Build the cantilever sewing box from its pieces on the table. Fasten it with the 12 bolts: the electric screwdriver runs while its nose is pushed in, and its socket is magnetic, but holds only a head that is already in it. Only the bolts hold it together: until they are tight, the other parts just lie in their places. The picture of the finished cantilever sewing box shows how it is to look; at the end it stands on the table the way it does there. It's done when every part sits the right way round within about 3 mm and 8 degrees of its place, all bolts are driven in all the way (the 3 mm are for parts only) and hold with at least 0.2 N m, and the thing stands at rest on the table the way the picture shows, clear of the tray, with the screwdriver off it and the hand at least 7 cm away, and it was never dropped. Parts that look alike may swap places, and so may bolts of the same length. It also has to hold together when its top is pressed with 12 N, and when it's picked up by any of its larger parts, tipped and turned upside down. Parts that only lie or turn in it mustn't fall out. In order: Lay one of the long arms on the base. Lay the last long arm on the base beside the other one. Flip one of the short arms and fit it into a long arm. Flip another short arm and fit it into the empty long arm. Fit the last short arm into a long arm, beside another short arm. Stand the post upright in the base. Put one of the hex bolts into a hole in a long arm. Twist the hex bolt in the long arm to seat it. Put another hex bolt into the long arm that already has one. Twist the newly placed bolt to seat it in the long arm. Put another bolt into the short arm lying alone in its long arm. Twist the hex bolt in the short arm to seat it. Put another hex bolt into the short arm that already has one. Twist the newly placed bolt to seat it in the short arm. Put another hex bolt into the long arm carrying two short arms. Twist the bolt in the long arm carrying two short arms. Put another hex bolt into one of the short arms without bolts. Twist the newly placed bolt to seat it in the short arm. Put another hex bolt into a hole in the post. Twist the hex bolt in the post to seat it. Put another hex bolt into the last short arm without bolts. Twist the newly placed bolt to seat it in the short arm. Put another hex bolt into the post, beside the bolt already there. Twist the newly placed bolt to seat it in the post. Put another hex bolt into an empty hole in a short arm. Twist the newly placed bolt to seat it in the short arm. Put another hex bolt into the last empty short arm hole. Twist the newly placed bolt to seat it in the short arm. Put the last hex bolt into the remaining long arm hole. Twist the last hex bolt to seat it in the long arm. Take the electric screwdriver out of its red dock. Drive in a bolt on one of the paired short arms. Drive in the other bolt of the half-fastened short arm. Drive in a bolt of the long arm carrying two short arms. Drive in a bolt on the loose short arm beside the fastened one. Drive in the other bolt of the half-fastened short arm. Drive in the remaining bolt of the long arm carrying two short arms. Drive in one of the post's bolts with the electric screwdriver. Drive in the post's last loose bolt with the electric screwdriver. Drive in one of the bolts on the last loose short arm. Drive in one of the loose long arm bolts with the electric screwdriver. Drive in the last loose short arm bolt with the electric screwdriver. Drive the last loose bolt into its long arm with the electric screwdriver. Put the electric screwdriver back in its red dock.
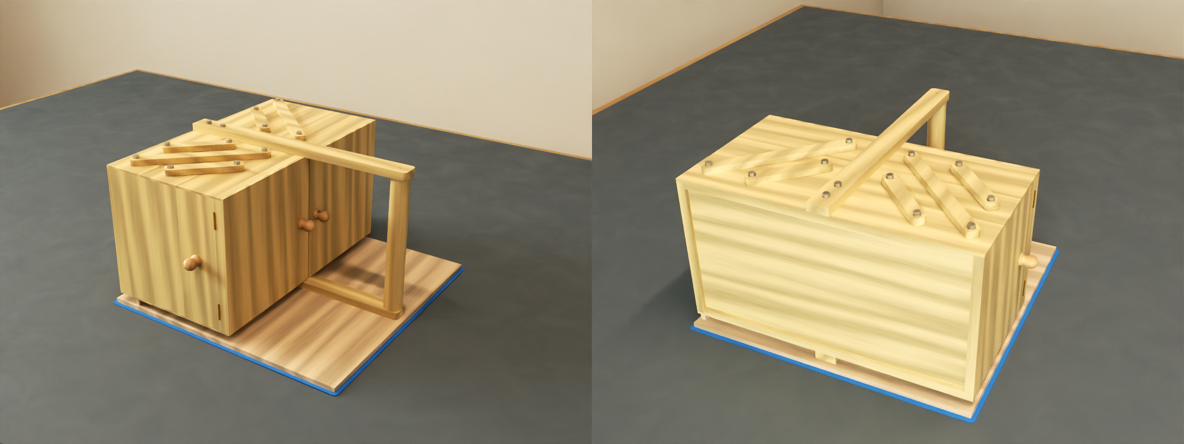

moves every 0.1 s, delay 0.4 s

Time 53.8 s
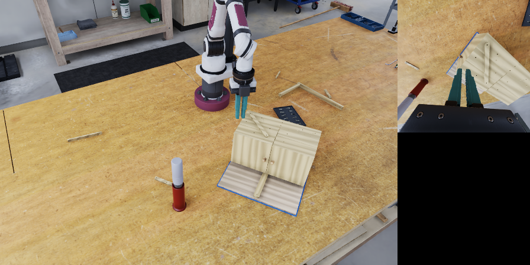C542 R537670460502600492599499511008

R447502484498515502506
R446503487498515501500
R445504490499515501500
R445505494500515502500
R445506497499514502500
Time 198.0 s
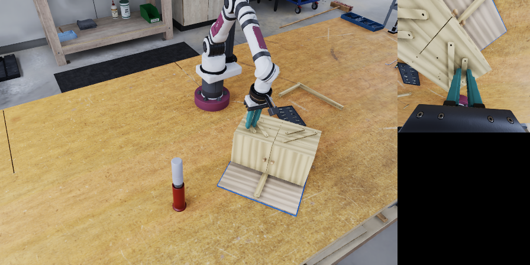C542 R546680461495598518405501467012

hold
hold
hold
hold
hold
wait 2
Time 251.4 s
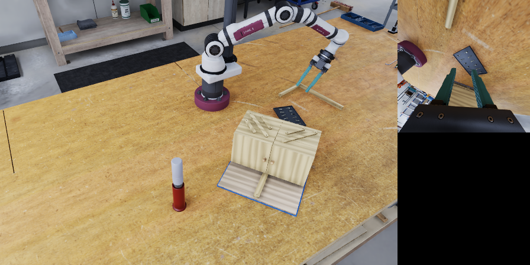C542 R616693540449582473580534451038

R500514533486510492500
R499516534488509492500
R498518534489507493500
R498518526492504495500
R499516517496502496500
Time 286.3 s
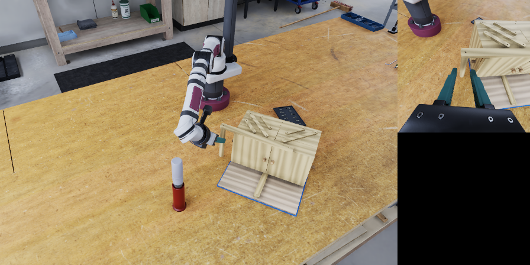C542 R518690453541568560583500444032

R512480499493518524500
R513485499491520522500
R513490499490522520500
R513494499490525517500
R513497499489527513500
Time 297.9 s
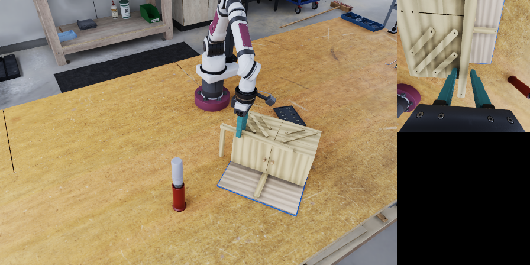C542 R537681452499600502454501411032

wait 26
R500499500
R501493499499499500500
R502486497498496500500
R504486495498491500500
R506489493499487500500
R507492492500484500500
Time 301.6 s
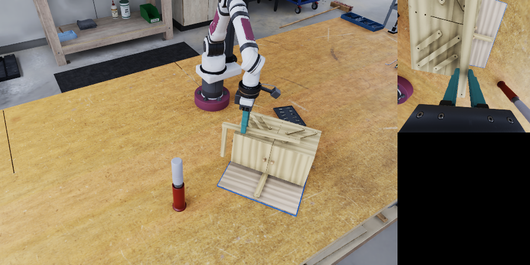C542 R539674449499600499472499404020

R508497491500483500500
R508497491499483500500
R508498491500483500500
R508498491500483500500
R508499491500482500500
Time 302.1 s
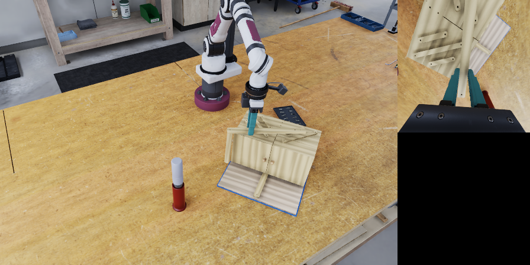C542 R544672444498600499505499400020

R508499491500482500500
R508499491500483500500
R508499491500483500500
R508500491500483500500
R508501491499483500500
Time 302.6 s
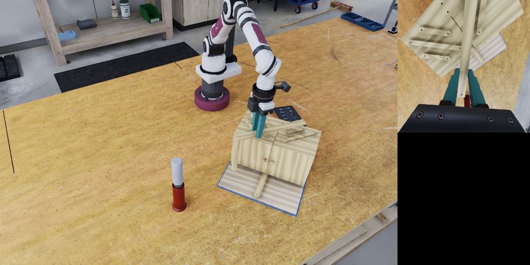C542 R548671439498600499538500408020

R507501491499483500500
R507501491500483500500
R508502492500483500500
R508504492500483500500
R507506492500485500500
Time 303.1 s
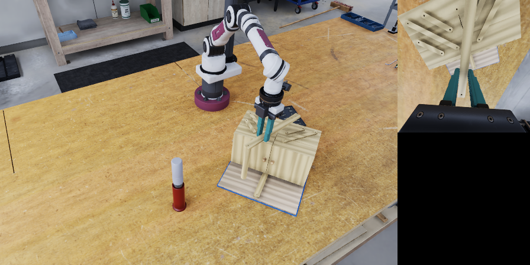C542 R553671434498600498566500425020

R506507493500488500500
R505509495501492500500
R503512497501496500500
R501513499
R500511499
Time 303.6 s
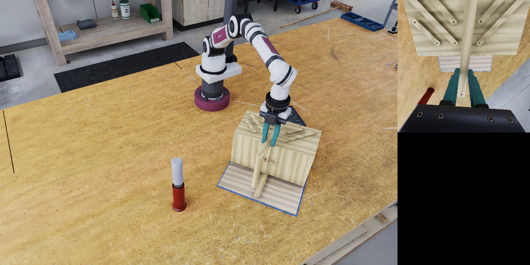C542 R557673429499600499587500450020

R500507499
hold
hold
hold
hold
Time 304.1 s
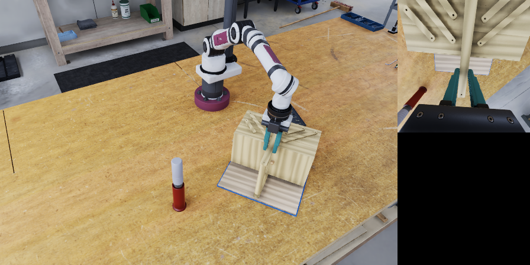C542 R559679428499600500590501457020

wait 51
R499501501
hold
R500501500
R500501500
R500501500
R500501500
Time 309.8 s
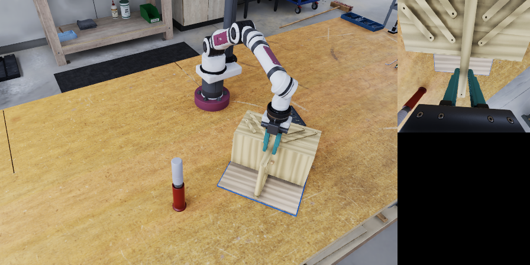C542 R559680428499600499590501457020

R500501500
R500501500
R500502500
R500503500
R500503500
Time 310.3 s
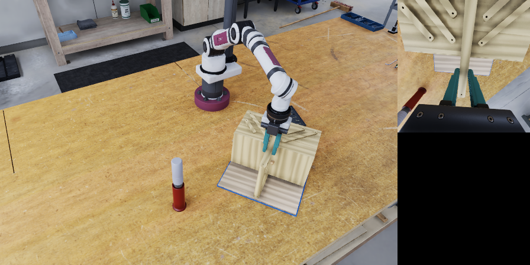C542 R559680428499600499590501457020

R500504500
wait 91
R500504500500500500514
R500504500500500500512
hold
hold
R500498500
R499489500
R501481502
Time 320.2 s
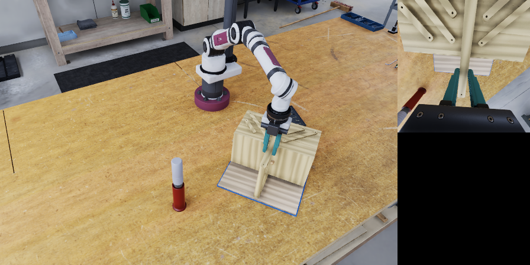C542 R559681428499600499590501457025

R510480509500502500500
R519481517499504501500
R527486527499508502500
R533490534499511503494
R534492538498512503500
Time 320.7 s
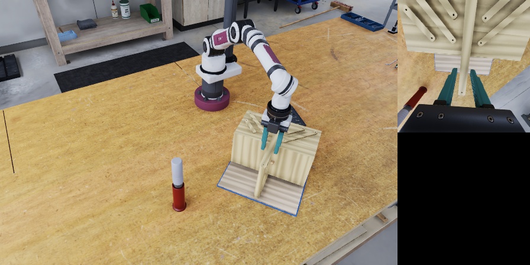C542 R559677428499600499590501457032

R532494540498512503488
R530497543498512503500
R528499545498512503493
R526501546499513503500
R524503547499513502500
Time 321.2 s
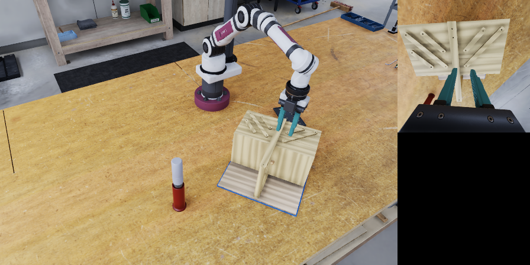C542 R574670444494600496582503443032

R521505548498512502500
R518507548499512503500
R516509549499513503500
R513512550498514503500
R510516550498514503500
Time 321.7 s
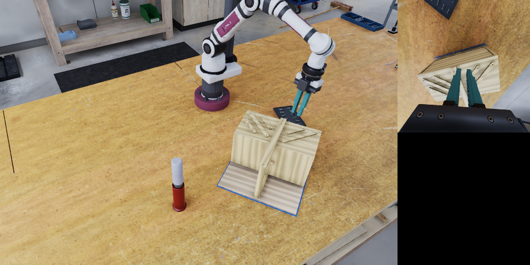C542 R588670468487599493566504425012

R507520550499513503500
R503525547499513503500
R500530543499513503500
R498536538499512502500
R498540531499510502500
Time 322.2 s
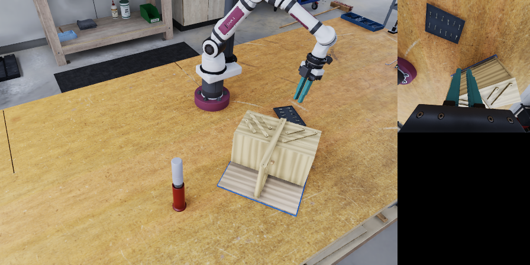C542 R596675495479597492546502411012

R498542523500507501500
R498541514
R499533507501501500500
R499522503
R500510501
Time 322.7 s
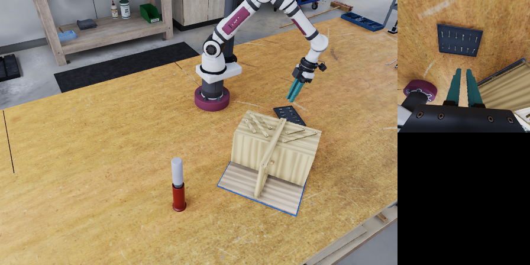C542 R596693517472596493525500403012

R500503500500500499500
hold
hold
hold
hold
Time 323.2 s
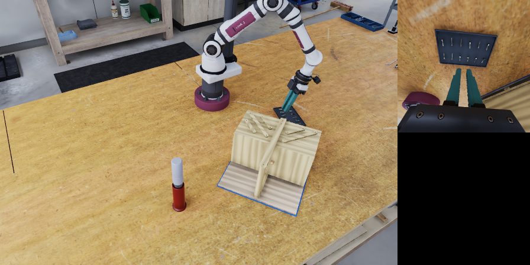C542 R595708522471595495522501402012

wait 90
R501501501
R503505505
R504509508500499500500
R505515508
R505518507500499500500
R503515505
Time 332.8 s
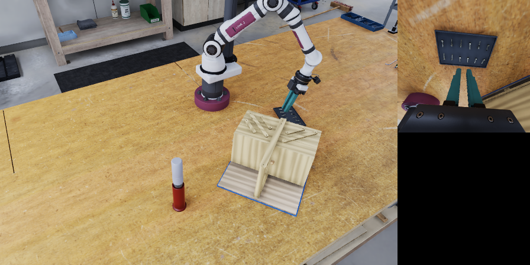C542 R595708522471596495522501402012

R501511502
hold
R500501500
hold
hold
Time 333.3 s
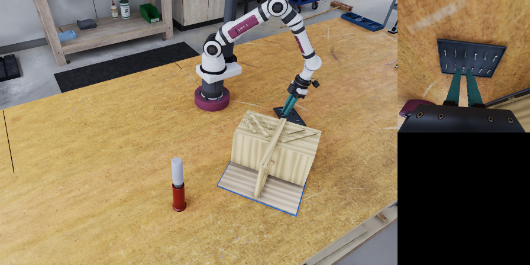C542 R598716525471595494523501403012

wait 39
R500501500
R500504500
R500505500
R500505500
R500503500
R500501500
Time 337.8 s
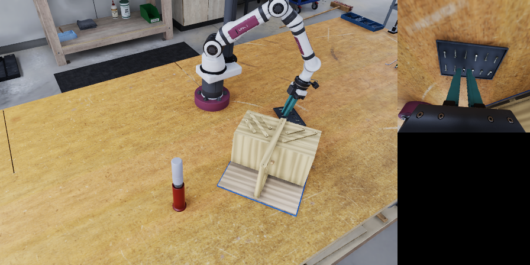C542 R598718525471596494523501403012

R500501500500500500487
hold
hold
R500501500
hold
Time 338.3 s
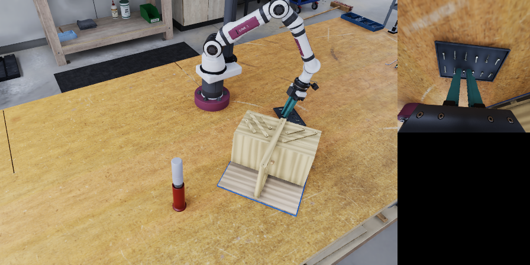C542 R598719525471596494523501403012

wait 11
R500499500500500499500
R500490500
R500479499500500498500
R500468498499500495500
R501459495499501493500
R502455491500503491500
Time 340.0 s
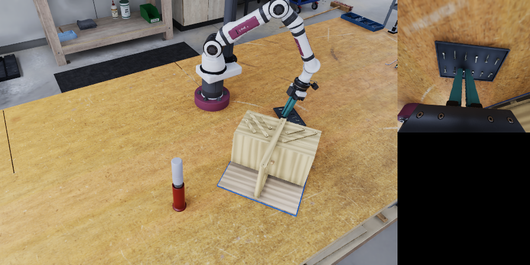C542 R598719525472596494523501403006

R503453487502504490500
R503454480504505489500
R502457474506505488500
R501461469508505487500
R501465465509505486500
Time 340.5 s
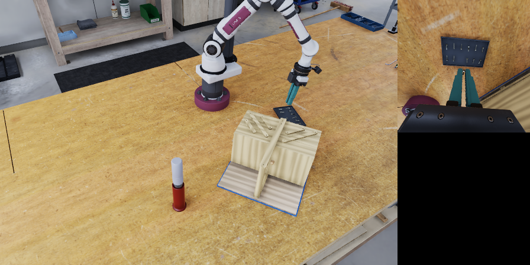C542 R598698522486599494521497402006

R500471462509504486500
R499476460508503485500
R497481459507503484500
R494485458506503484500
R492488457504503483500
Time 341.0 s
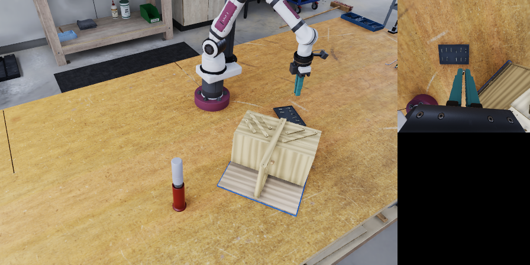C542 R599678508508599508513507401006

R490491457503503483500
R488494459502503483500
R486496460500503482500
R485498461499504482500
R484500463498505483500
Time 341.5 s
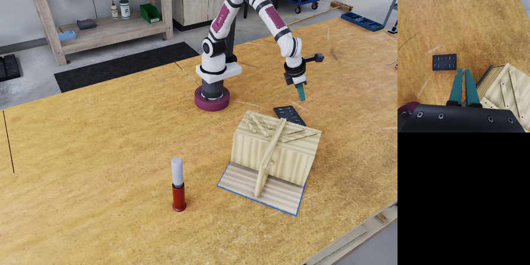C542 R596667484541589520511517402006

R482501464497505483500
R482502466496505483500
R482504469495506484500
R481507470494507484500
R480510471494508485500
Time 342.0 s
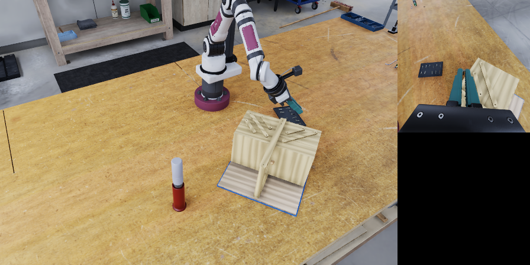C542 R587666463569570517510514401006

R480512473494508488500
R484514480496506493500
R490515487499504496500
R495514494
R498511498
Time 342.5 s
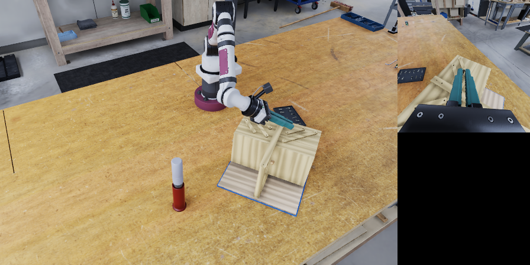C542 R577669446588547502501502400006

R500506500
hold
hold
hold
hold
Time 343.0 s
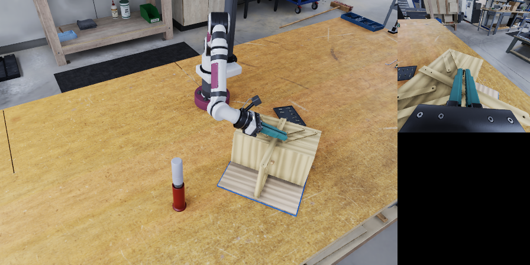C542 R573676441590542497496500400006

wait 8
R499500500498500499500
R498500500496500497500
hold
R500501500
hold
R500501500
R500502500
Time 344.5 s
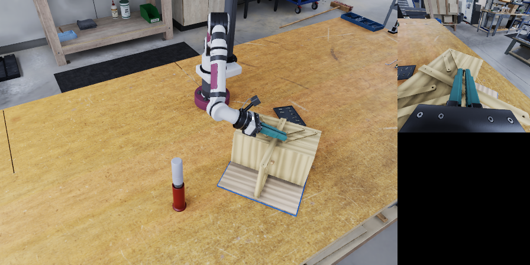C542 R572676441591541495496497400006

hold
R500502500
hold
R500502499
R500502500
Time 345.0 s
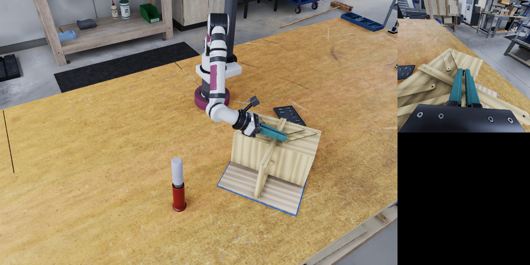C542 R572677441591540495496497400006

R500501500
hold
hold
hold
hold
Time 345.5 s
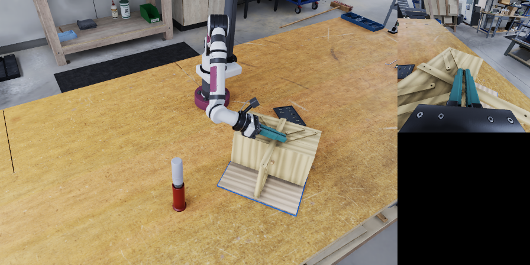C542 R573678441591540495496497400006

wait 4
R500500500500500500514
R500500500500500500507
hold
hold
R500496500499500500500
R500487500498498501500
R500484500495494504500
R499487499489488509500
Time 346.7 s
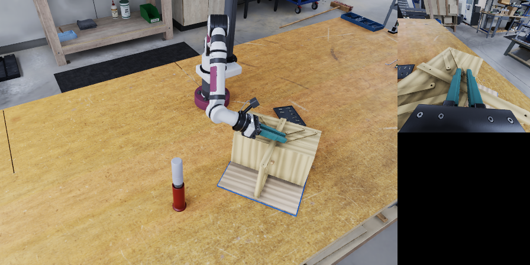C542 R572678441591540495496497400013

R499492498485482514495
R500495498484480517500
R499496498484480518487
R499497498485480519500
R500499498486481519500
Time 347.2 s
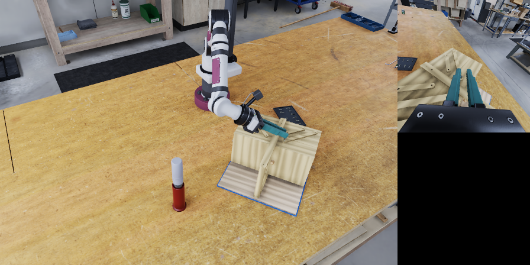C542 R572672441587549502510485402013

R500500498486482520500
R499500498487482520500
R499501498488483520500
R500502498488483521500
R500503498489483521500
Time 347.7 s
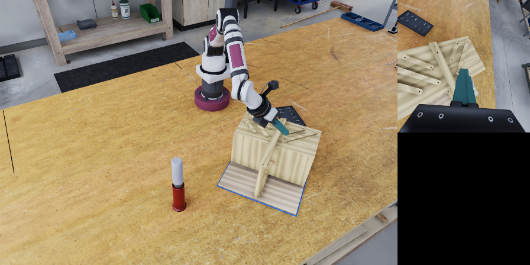C542 R572670439565575512550470419000

R499504498490485521500
R500505498491486520500
R500507498493488517500
R499510499496492512500
R499510500498496507500
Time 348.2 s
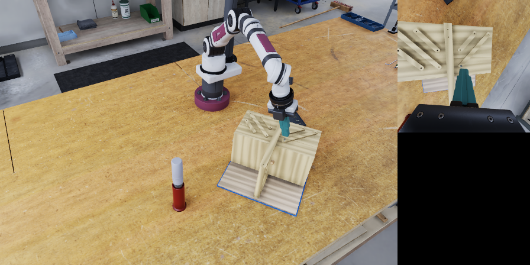C542 R572670438523597506585483450000

hold
hold
hold
hold
hold
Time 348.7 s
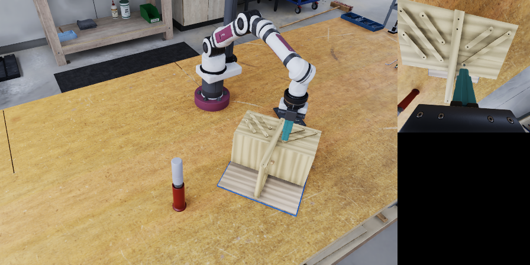C542 R572674438499600499594500465000

hold
hold
hold
hold
hold
